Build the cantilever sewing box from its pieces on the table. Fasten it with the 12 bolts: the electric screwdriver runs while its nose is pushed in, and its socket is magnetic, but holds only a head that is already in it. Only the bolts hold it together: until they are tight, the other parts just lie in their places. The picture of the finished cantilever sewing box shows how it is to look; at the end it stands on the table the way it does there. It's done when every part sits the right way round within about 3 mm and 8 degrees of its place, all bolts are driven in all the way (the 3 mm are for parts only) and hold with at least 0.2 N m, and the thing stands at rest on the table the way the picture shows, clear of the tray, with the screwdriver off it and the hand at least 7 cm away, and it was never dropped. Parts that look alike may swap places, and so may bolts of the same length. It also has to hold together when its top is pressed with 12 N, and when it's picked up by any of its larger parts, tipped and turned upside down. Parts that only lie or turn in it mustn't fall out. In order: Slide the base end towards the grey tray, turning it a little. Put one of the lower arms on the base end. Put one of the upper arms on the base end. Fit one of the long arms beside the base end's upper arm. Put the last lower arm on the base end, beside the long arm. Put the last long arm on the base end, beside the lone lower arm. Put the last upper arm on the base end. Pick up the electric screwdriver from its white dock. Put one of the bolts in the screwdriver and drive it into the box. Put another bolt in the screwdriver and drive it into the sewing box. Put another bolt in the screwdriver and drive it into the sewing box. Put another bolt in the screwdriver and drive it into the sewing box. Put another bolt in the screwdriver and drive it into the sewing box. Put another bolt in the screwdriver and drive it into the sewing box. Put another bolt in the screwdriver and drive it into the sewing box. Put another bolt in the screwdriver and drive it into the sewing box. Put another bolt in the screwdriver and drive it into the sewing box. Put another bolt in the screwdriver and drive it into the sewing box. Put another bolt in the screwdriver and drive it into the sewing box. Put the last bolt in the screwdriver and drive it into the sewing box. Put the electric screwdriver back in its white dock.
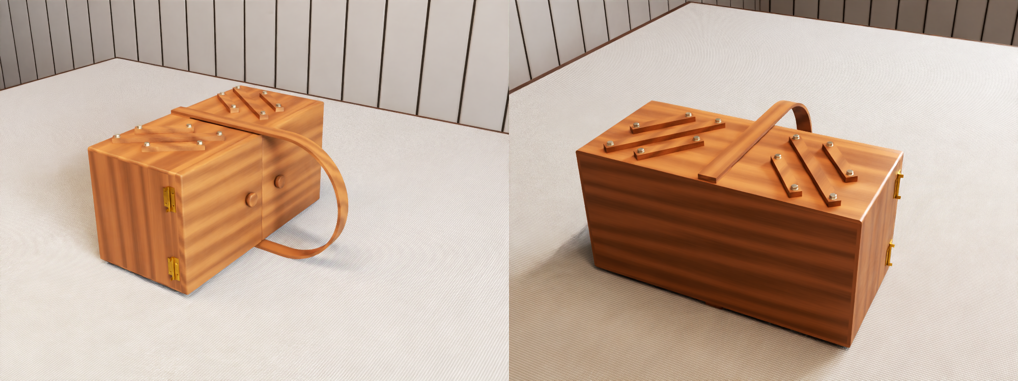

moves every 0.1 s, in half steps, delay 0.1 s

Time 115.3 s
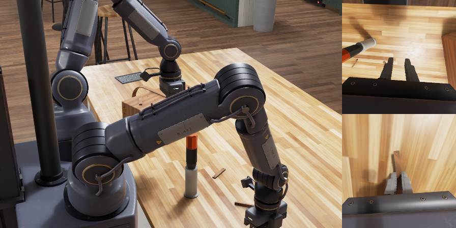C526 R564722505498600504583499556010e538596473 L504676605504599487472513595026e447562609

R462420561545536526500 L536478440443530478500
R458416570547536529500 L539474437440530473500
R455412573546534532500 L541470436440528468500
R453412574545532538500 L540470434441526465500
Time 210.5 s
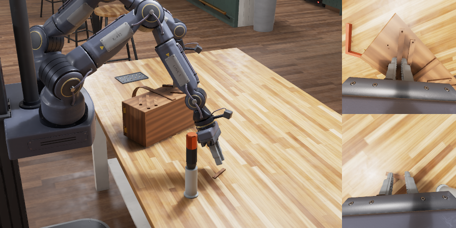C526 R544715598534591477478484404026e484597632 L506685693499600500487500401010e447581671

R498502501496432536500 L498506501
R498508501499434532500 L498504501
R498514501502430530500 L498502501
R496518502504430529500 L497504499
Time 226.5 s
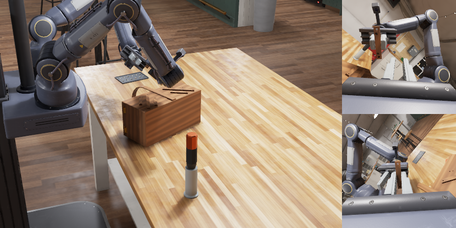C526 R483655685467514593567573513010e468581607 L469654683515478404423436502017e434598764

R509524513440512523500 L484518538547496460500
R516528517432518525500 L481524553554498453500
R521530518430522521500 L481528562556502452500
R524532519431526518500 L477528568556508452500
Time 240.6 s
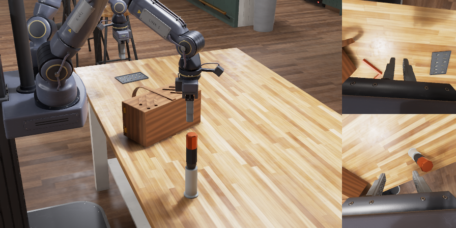C526 R517665585500600500498500400062e457568618 L447677757501600500466500594017e397558748

R502490422499498498500
R502492447499498498500
R501494472
hold
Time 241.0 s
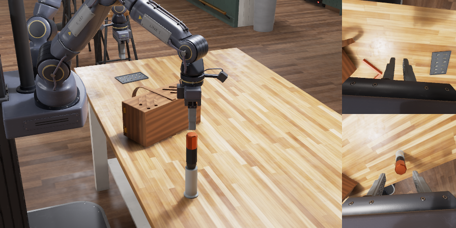C526 R519664569500600500500500400062e460572610 L447677757501600501466500594017e397558748

hold
hold
hold
hold
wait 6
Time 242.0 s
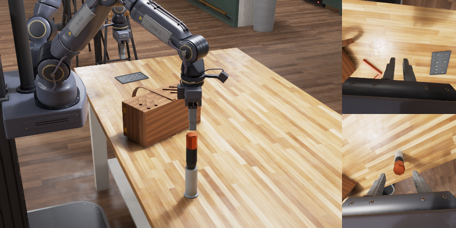C526 R519664569500600500500500400062e460572610 L447677757501600501466500594017e397558748

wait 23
R498502501500506500500
R498508501500516500500e512506510
R498518501500532500500
R496530500500550500500
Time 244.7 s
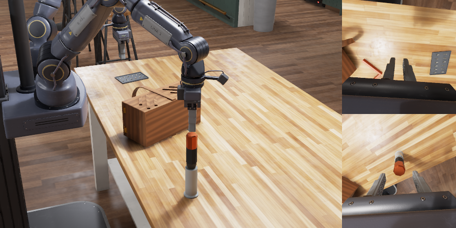C526 R519665569500600500491500400062e461573611 L447677757501600501466500594017e397558748

R496540500500546500500
R497548499499526498500
R499552498499510498500
R499552498500504500500
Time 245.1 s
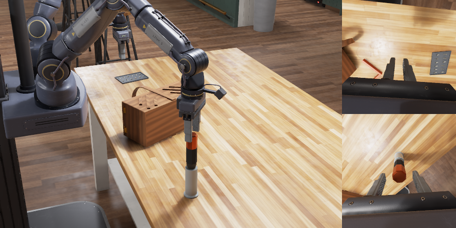C526 R519675569500600500464500407062e466576612 L447677757501600500466500594017e397558748

R498548501
R497546499
R496538500
R496528502
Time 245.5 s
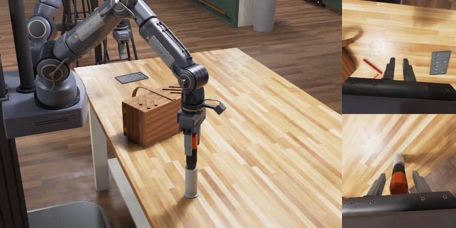C526 R519686569500600500463500407062e470582611 L447677757501600500466500594017e397558748

R499514503
hold
R498498501500500500460
R496498500500500500460
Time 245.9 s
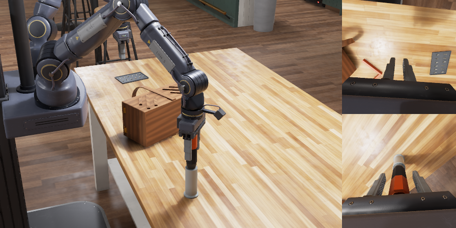C526 R519689569500600500463500407062e471584610 L447677757501600501466500594017e397558748

R496498500500500500460
R498498501500500500460
R498498501500500500460
hold
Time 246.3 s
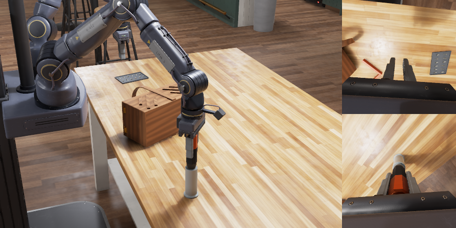C526 R519689569500600500463500407032e471584610 L447677757501600501466500594017e397558748

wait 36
R498494501
R500478500
R500458500
R498438501e483476511
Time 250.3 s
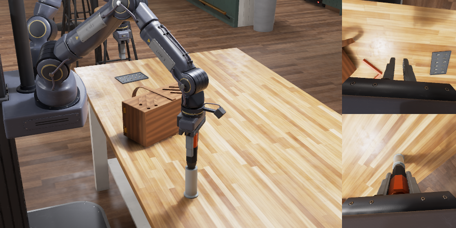C526 R519687569500600500463500407032e471583610 L447677757501600501466500594017e397558748

R497426499
R498424501
R497424499
R498424501
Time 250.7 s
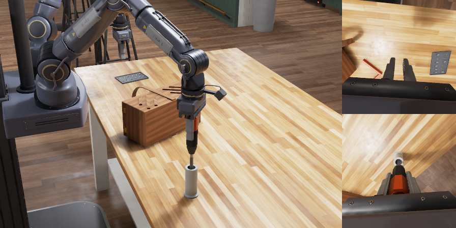C526 R519672569500600500463500407032e466577612 L447677757501600501466500594017e397558748

R497422499
R498422501
R498424501
R498440501
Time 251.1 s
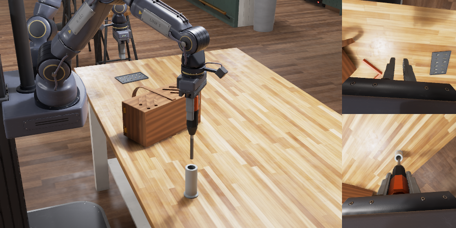C526 R519655569500600500463500407032e460571612 L447677757501600501466500594017e397558748

R498456501
R498478501
R498492501
hold
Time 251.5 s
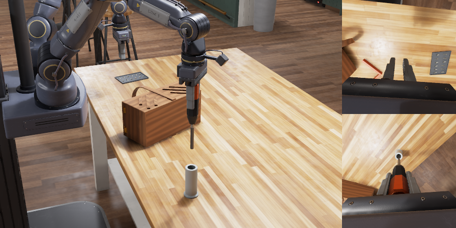C526 R519648569500600500463500407032e457569612 L447677757501600501466500594017e397558748

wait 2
B500505500
B500517500
B500532500
B500543501
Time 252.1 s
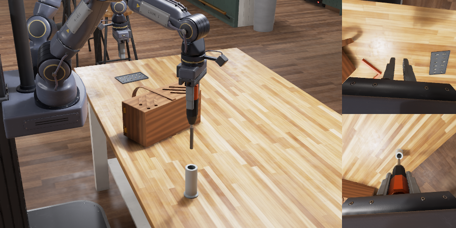C526 R518649570499600500463500407032e456569615 L447677759501600501466500594017e396558751

B499544501
B499535500
B500521500
hold
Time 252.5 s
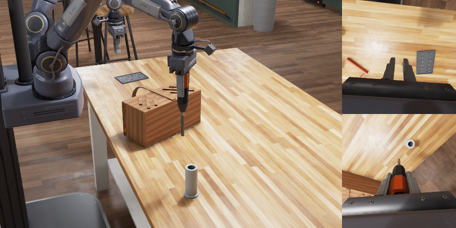C526 R511647590500600499464499407032e450569632 L439677778502600500465501594017e390558767

hold
hold
hold
hold
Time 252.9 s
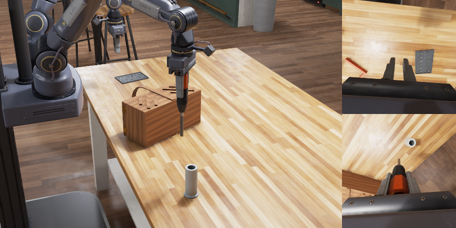C526 R512648589500600500463500407032e450569634 L440677778501600501466500594017e389558769

hold
hold
hold
hold
hold
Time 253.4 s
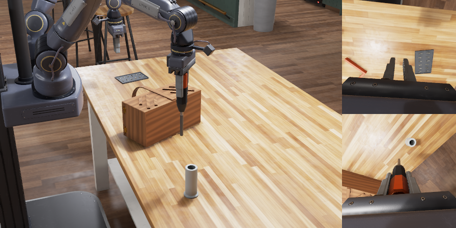C526 R511648590500600500464500407032e450569634 L439677778501600501465500594017e389558769

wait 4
R496496502 L498500501500500500494
R493494513500496500500 L498502505500490500500
R490492528500490500500 L499506512500478500500
R481490555500486500500 L501518527500464500504
R474486579500486500500 L504532543499448498500
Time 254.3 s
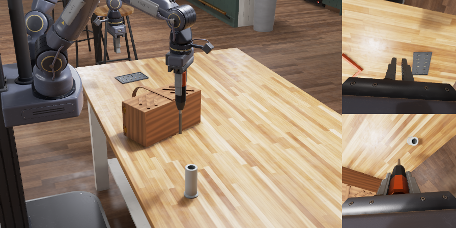C526 R510648594500600500468500405032e448568635 L440678780501600501455500589011e390558769

R468484594500486500500 L508546559499438498500
R470484597500484500500 L510554570500432500500
R469486600502484499500 L511562578500430500500
R467486601502486499500 L514564578502430499500
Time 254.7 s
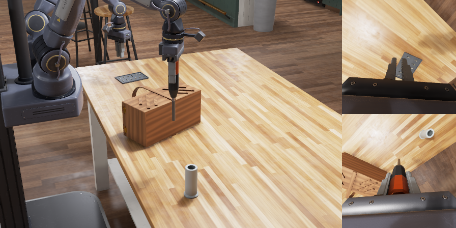C526 R504645615500600499480499402031e436560639 L442689794501600501418500557011e401564772

R465488597500488500500 L513562577502430499500
R463488597501488502500e460484510 L511560578502430499500
R464488598501486502500 L511558578500430500500
R465488597500488500500 L513554572499432498500
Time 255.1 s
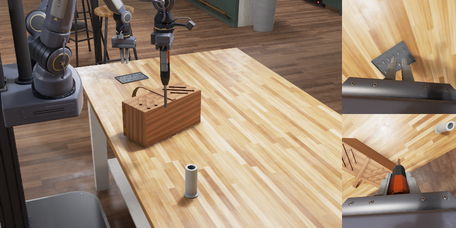C526 R497643636500600500489500401032e425555640 L445703811500600501400500507011e414577779

R466492599500488500500 L511548564501434497500
R468494598503488501500 L508538550502440499500
R470490597503488501500 L506526533502452499500
R470486597500488500500 L501514520502466499500
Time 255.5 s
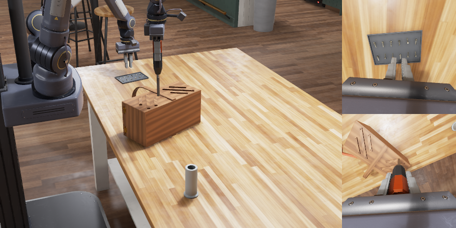C526 R490642659500600500499500400032e420553642 L447713825500600501409500459011e421590785

R469488595500488500500 L497504508500482500500
R468490594500488500500
R466490595500486500500e495498541
R467490596502486499500
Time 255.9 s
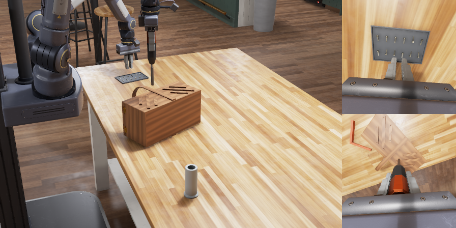C526 R483640680500600500509499400032e418552647 L447715826500600501414500449011e423593786

R470488593503488501500
R471486595501488502500
R470488597500488500500
R467490596502488499500
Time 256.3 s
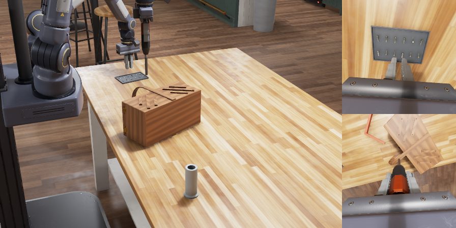C526 R477638702500600500518500402032e417552657 L447715826500600501414500449011e423593786

R468492598502486499500
R471494595500486500500e496514565
R469494595500486500500
R468494598502486499500 L499498498
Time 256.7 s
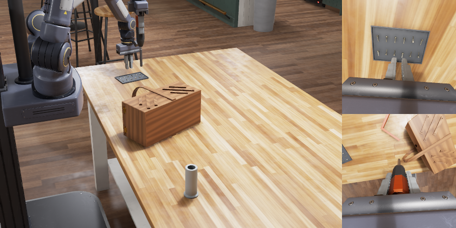C526 R470637724500600500528500404032e417555669 L447715826500600501414501449011e423593786

R471496583502492499500
R475500568502496499500
R483502545
R492500524500498500500
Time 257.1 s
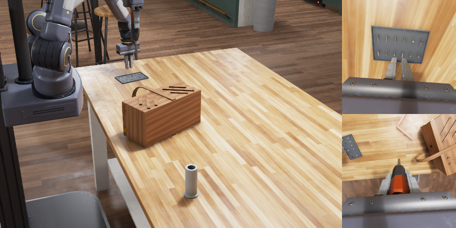C526 R464637742500600500534500406032e416559682 L447715827500600501414500449011e423593786

R496500514
R497500511
R496500509
R496498509
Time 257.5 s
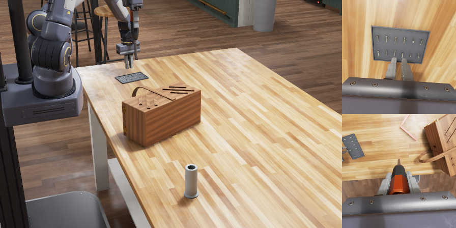C526 R463638746500600500535500406032e416560685 L447715826500600501414500449011e423593786

R497498506
hold
hold
hold
hold
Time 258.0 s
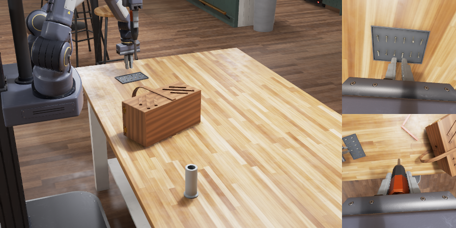C526 R463638748500600500535500406032e416561687 L447715826500600501414500449011e423593786

hold
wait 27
L490502498502502499500
L480510501502504499500
L481518503500504500500
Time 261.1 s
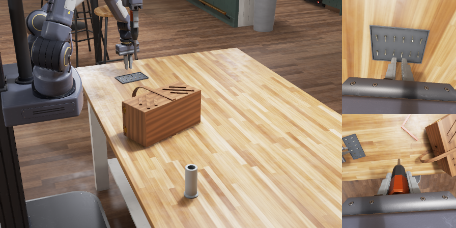C526 R463638747500600500535500406032e416561686 L446716827500600502413501450011e423593786

L488524502
L493518499500502500500
hold
L499500498
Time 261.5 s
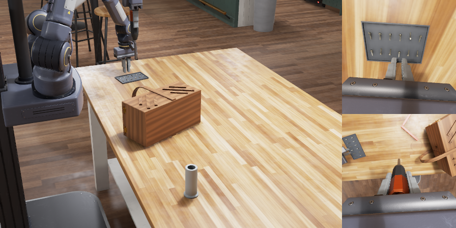C526 R463638748500600500535500406032e416561686 L443720827500600501412501452011e422595789

hold
L499498498
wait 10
L498504496
L500512496
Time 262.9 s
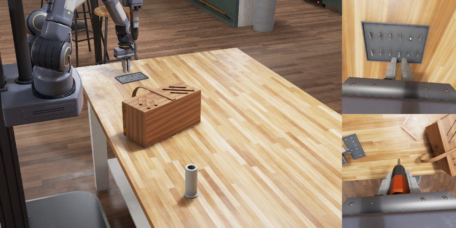C526 R463638747500600500535500406032e416561686 L443720827500600501413501452011e422596789

L501514497
L501510497
L501506497
L499504498
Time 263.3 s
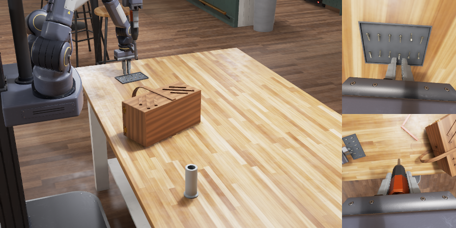C526 R463638748500600500535500406032e416561686 L444723827500600501413501452011e423598790

L499502498
L498502496
L498502496
L499504498
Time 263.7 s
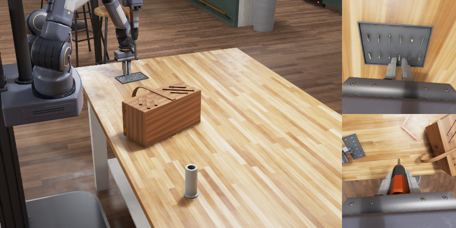C526 R463638747500600500535500406032e416561686 L444724827500600501413501452011e424599790

L499504498
L499502498
L499502498
L499504498
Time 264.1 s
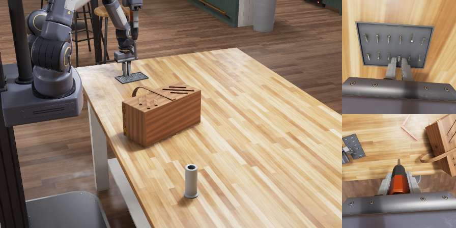C526 R463638748500600500535500406032e416561686 L444725827500600501412501452011e424600790

L499504498
L499504498
hold
hold
hold
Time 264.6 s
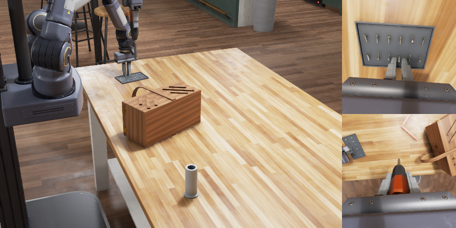C526 R463638747500600500535500406032e416561687 L444726827500600501412501452011e424600791

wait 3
L499504498500502500488
hold
L499504498502500499500
hold
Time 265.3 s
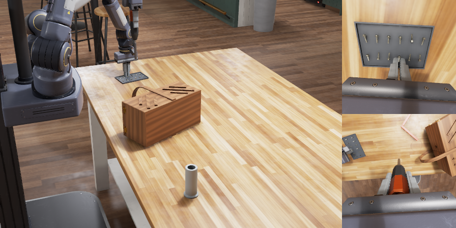C526 R463638747500600500535500406032e416561687 L444726827500600501412500452002e424600791

hold
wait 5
L501500497
L502488495499500498500
L502470487495498494500
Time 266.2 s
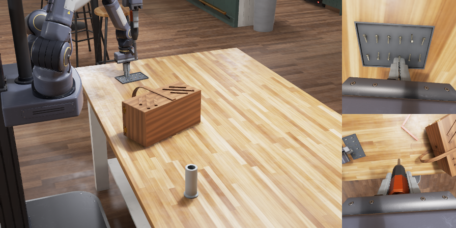C526 R463638748500600500535500406032e416561687 L444726827500600501412501452002e424600791

L508456464484494482500
L515450438473488469500
L524446413464486462500
L530446398462486461500
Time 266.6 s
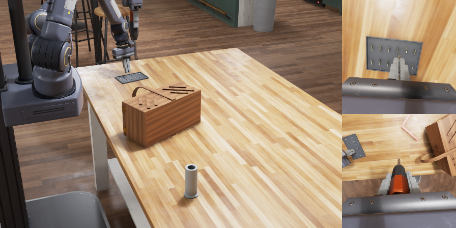C526 R463638747500600500535500406032e416561686 L446717817517598487416508446002e414592795

L529446392459486461500
L528446390459488461500
L525446394460490462500
L525446392459490465500
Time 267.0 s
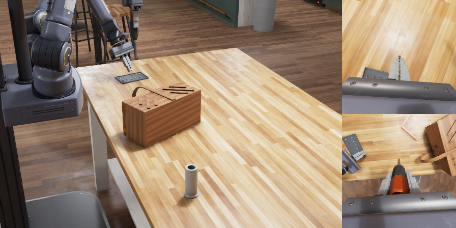C526 R463638747500600500535500406032e416561686 L453706794546581463425513435002e395588806

L522448391457490466500
L519450395457492466500
L521448398455494465500
L522446396453494466500
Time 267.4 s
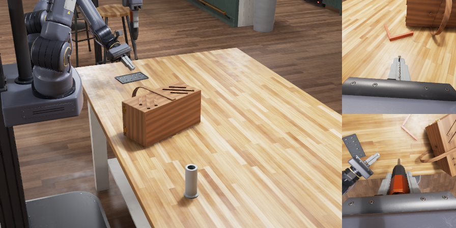C526 R463638747500600500535500406032e416561686 L458695771566552445432508427002e381597816

L520450401458494468500
L518454409463496472500
L511464431478498484500
L505476450492500493500
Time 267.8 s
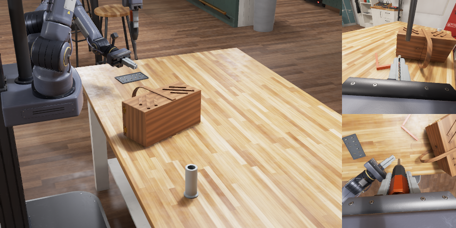C526 R463638748500600500535500406032e416561686 L462685751575519437436500423002e375619825

L500488475499500498500
hold
hold
hold
hold
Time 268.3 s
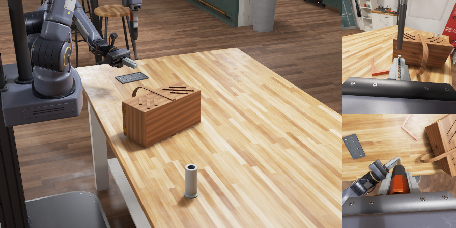C526 R463638747500600500535500406032e416561687 L463683746576518437436500423002e375624826

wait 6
L499494498
L500488500
L500482500
L499480498
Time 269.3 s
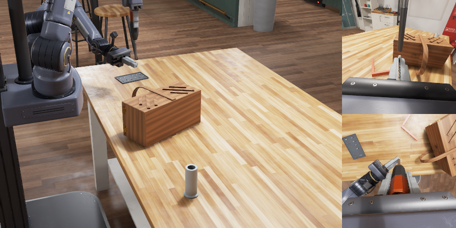C526 R463638747500600500535500406032e416561687 L463682747576518437436500423002e375622826

L499484498
L499490498
L499492498
L499494498
